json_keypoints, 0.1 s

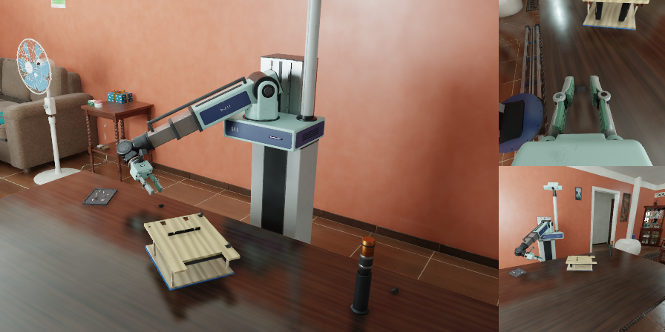R 524 -179 66, 22 87 -44, 97 -25 -1, 27. Base. Camera 1731 1055 792, -78 -52 -35, -56 83 3
{"arm": {"points": [497.7, -283.3, 119.2, 501.0, -173.1, 66.4, 546.5, -184.7, 65.9]}, "base": [0.0, 0.0, 0.000]}

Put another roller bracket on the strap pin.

{"arm": {"points": [497.7, -282.6, 116.7, 501.0, -172.4, 63.9, 546.5, -184.0, 63.4]}}
